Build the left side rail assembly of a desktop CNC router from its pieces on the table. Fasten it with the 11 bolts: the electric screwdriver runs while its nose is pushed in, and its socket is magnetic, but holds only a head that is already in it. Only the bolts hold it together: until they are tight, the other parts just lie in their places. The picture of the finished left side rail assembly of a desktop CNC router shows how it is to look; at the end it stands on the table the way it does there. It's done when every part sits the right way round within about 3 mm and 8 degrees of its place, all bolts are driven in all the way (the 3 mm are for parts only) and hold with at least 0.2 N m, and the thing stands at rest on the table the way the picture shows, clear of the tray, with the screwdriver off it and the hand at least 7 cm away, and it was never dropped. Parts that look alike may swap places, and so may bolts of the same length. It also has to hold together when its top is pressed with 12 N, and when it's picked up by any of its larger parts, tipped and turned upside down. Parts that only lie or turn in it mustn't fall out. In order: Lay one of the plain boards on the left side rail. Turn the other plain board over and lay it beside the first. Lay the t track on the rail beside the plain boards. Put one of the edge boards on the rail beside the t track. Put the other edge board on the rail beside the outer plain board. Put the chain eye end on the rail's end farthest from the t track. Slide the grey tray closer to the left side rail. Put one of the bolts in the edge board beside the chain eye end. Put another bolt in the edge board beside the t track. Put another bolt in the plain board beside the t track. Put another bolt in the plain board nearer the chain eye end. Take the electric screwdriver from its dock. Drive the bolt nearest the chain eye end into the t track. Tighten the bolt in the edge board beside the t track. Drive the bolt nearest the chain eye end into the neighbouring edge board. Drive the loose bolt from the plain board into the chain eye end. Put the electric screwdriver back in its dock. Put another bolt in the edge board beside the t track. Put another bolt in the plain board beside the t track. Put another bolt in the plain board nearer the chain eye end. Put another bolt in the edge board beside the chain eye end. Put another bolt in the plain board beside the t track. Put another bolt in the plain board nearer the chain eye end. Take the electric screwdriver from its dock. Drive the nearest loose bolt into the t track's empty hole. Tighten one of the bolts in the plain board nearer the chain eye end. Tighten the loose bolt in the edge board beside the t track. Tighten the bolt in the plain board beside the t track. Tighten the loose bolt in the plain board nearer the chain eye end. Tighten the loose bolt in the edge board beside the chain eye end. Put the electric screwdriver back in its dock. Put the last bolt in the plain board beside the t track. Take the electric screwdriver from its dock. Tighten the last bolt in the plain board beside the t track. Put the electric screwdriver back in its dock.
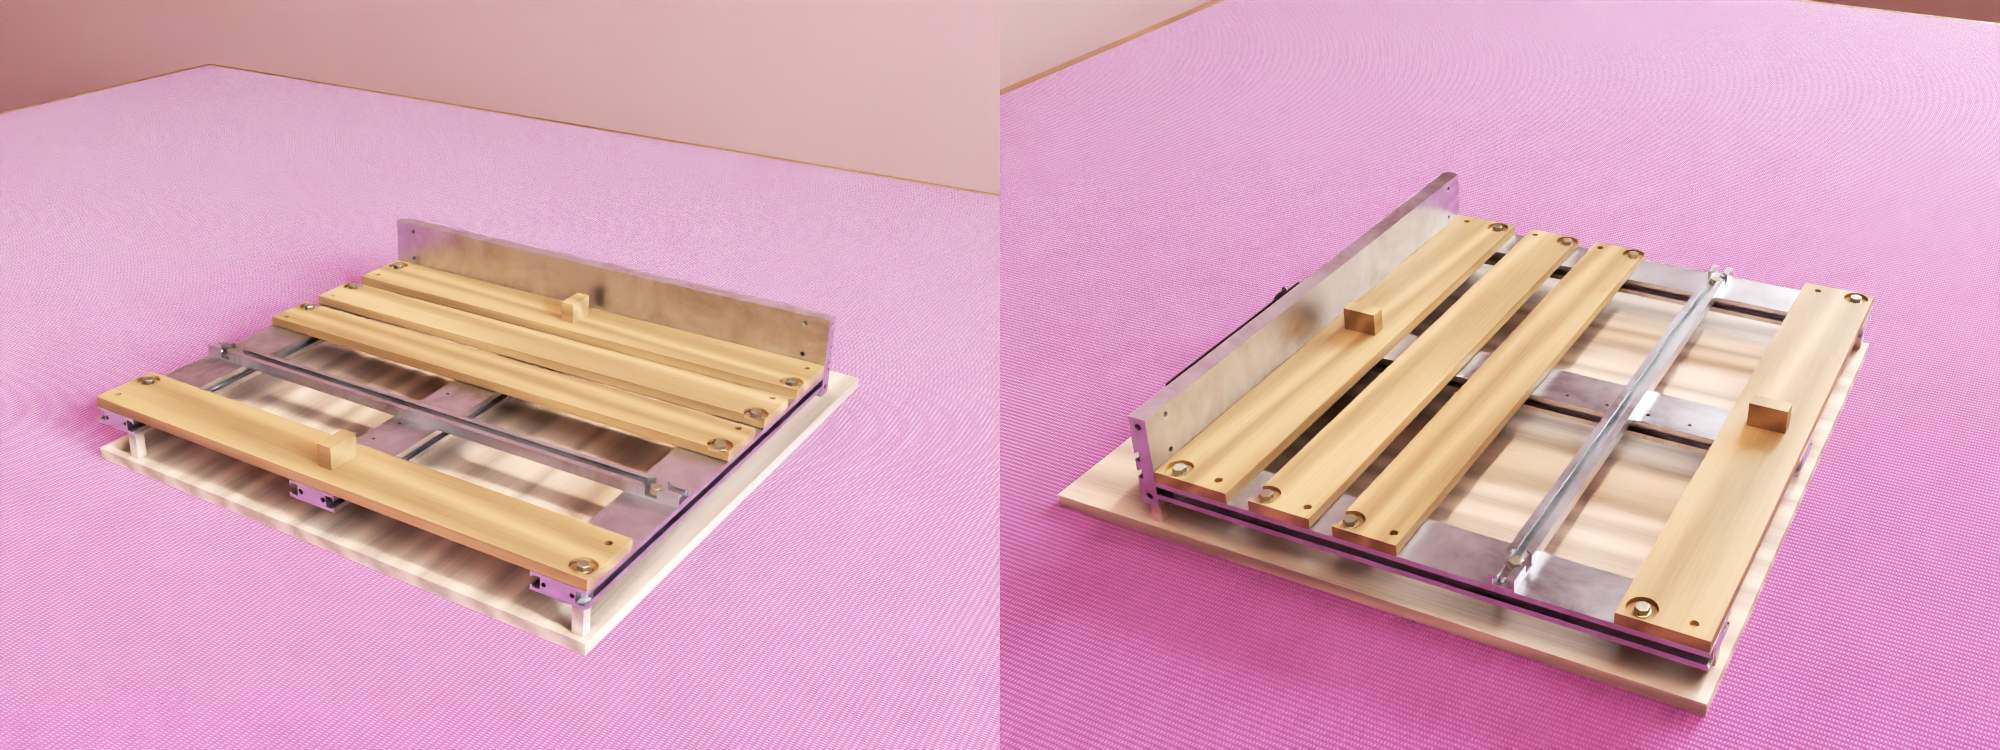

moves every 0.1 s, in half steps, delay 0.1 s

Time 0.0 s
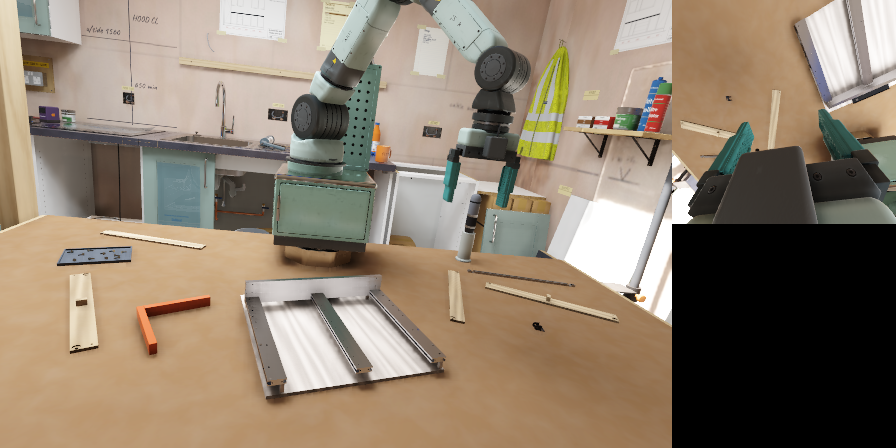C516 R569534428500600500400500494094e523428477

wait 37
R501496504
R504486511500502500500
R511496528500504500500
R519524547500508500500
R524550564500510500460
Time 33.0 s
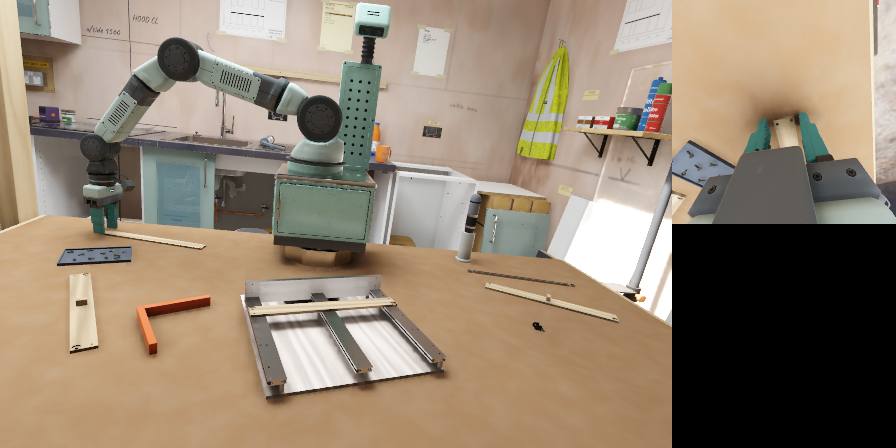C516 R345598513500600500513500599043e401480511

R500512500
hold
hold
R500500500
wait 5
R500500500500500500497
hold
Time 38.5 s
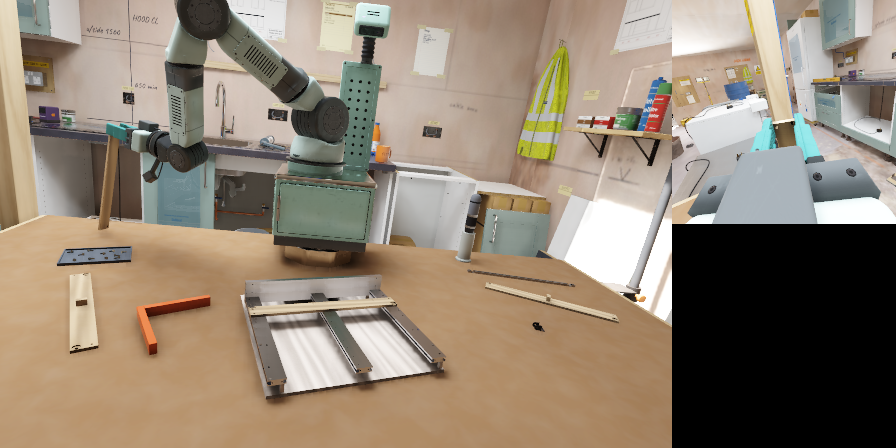C516 R357526508407484533534500594030e427458465

R500518500
R500514500
hold
R500504500500500500500
hold
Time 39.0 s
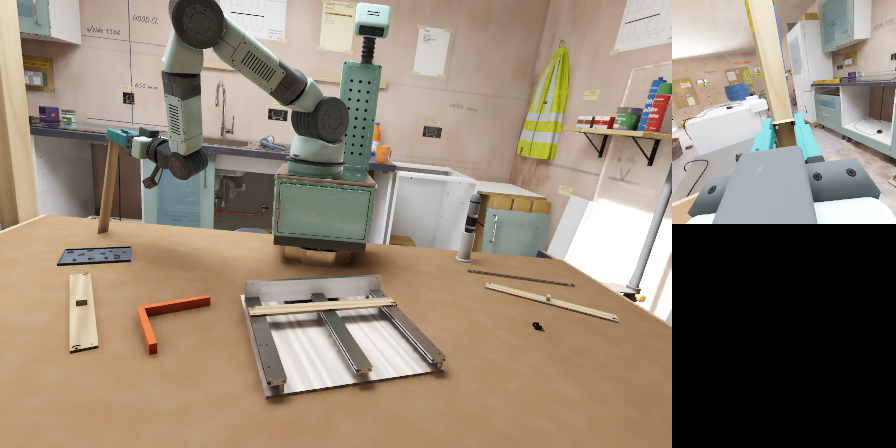C516 R358529508407483533534500594030e425462464

hold
hold
R500504500499500496500
R501506502494500487500
R499506502490500476500
R498506501486500462500
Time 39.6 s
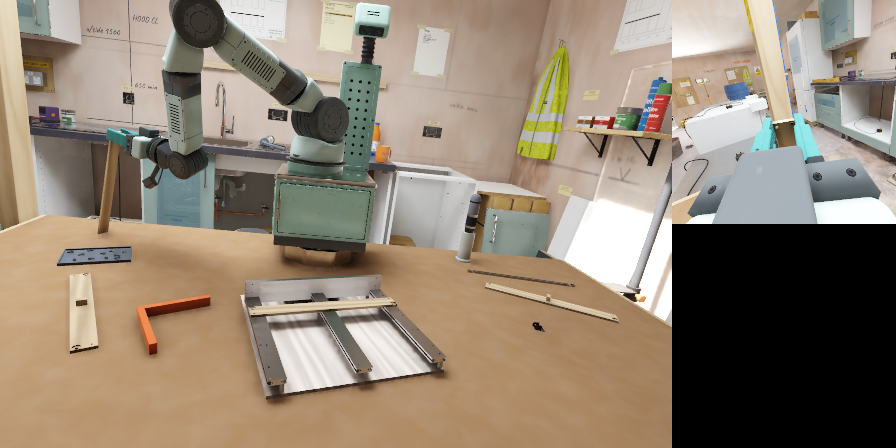C516 R358529508407486533534500594030e426460464

R498506501483500453500
R500506500480500450500
R502504501480500448500
R504504499481500445500
R504504499481500445500
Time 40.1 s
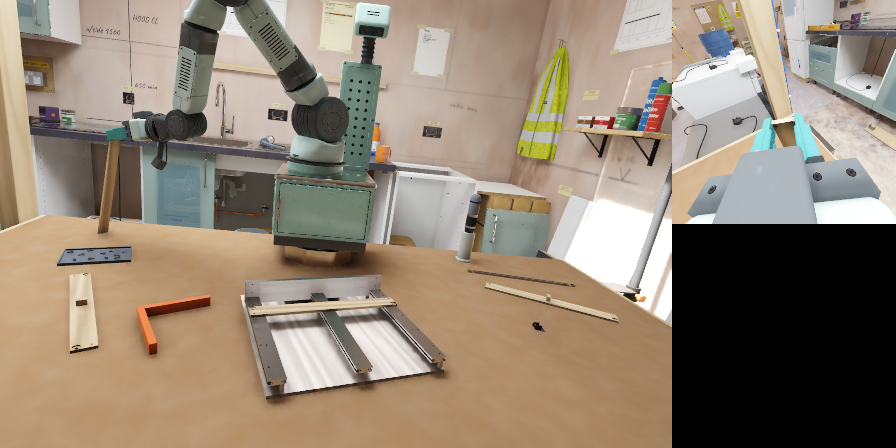C516 R357530508410529533534501594030e438437478

R504508501481500445500
R505508503482500447500
R504510501481500451500
R503508495481500453500
R506504492481498453500e498540413
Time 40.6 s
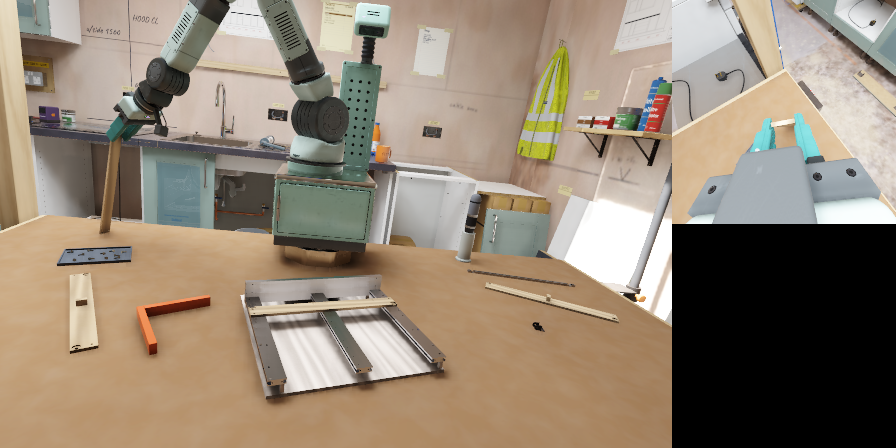C516 R358531509435572524534500594030e449427485

R513502488481498451500
R540508486483502451500
R571514474485502450500
R587524469488500462500
R593536467492500473500
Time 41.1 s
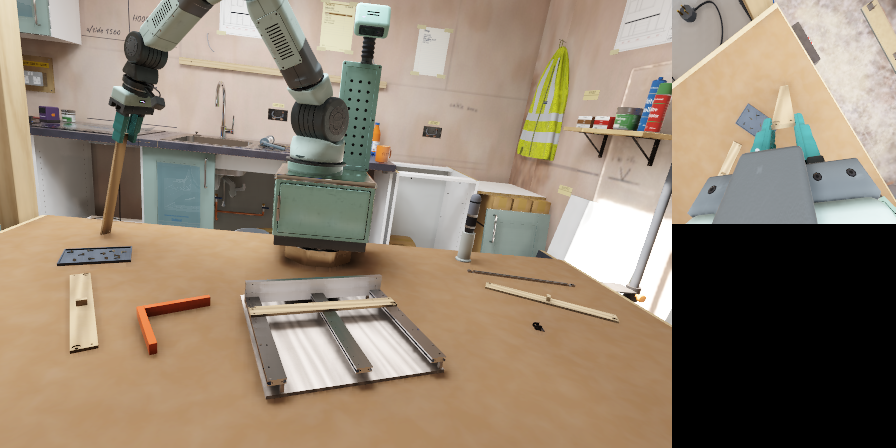C516 R367533505472595510534500594030e448435471

R591548468494500481500
R587558469493500483500
R582566473493500483500
R576570476495500485500
R575574477496500487500e485516486
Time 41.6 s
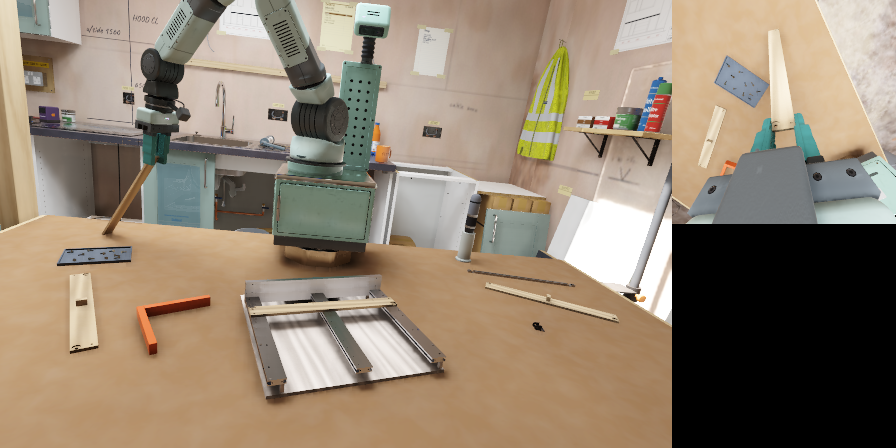C516 R390545497490599503534500594030e452433471

R566578478496500489500
R558582478497500490500
R555586481498500492500
R549588483
R540588486
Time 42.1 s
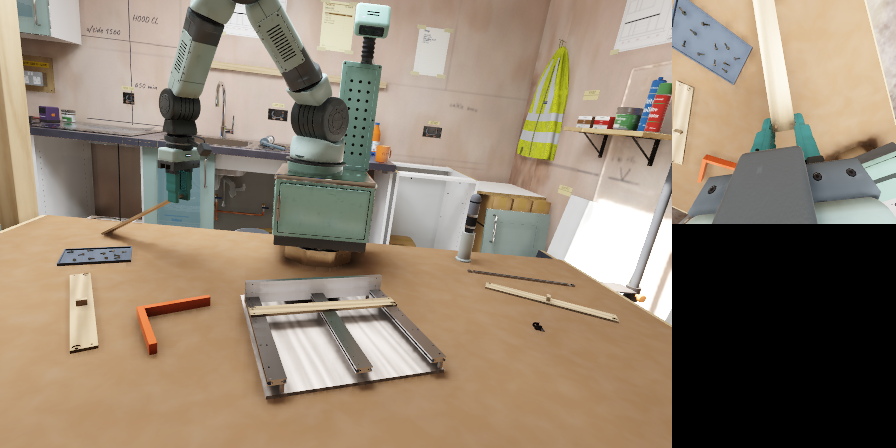C516 R407567491499600500533500594030e444439468

R526586490e433552508
R517588493
R509584495
R503570497
R501552498
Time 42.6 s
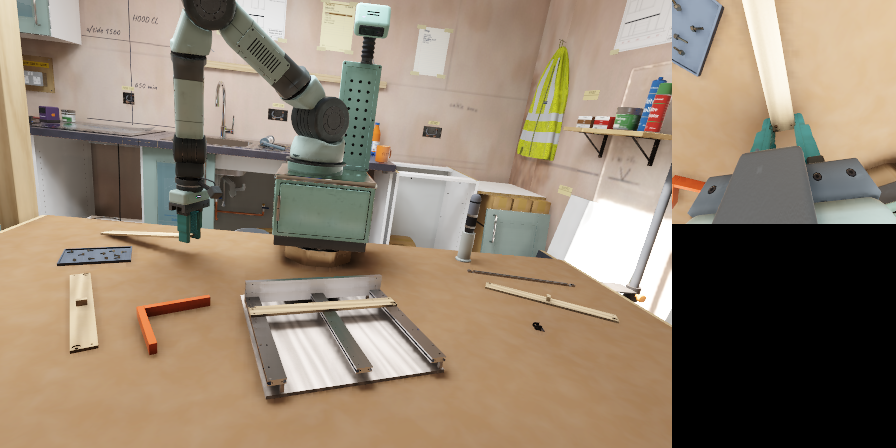C516 R414591488500600500534500594030e428455467

R499536498
R500522500
hold
hold
hold
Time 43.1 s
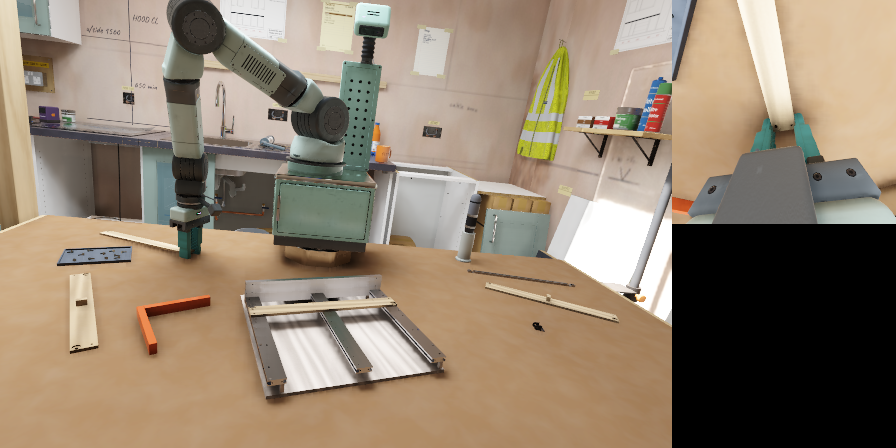C516 R414600488500600500533500594030e425464461

hold
R500500500
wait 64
R500500500500500500513
hold
hold
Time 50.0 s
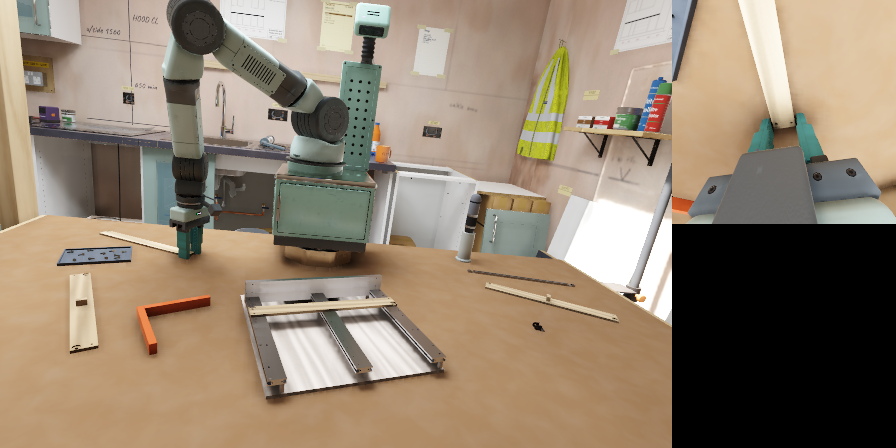C516 R414600488500600500533500594042e425465461

hold
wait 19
R500496500
R496482501
R489468504
R466460512
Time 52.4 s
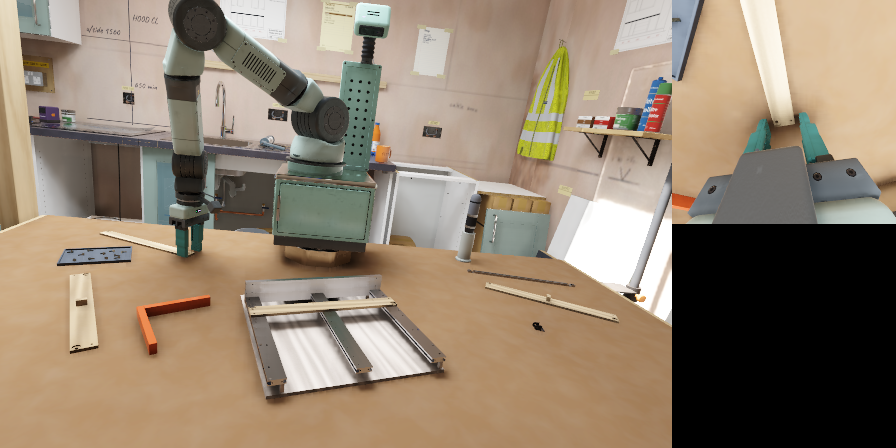C516 R413597488500600500533500594043e426463462

R442462522
R427472529
R429488528
R442506524
R457520517
